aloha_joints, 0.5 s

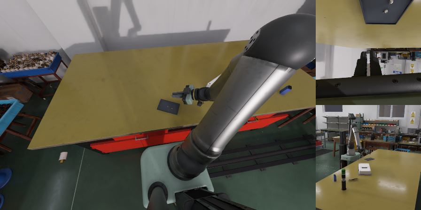R joints 46 20 9 139 74 63 17, 411 -35 112, 48 74 -47, -87 48 -12, 6. Torso joints 404. Base. Camera 2 139 643, 55 -9 -83, -16 -99 0
[0.796, 0.356, 0.160, 2.417, 1.285, 1.095, 0.289, 0.05, 0.404, 0.000, 0.000, 0.000]

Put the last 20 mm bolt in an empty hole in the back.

[0.797, 0.357, 0.160, 2.417, 1.285, 1.095, 0.289, 0.00, 0.404, -0.001, -0.059, 0.000]
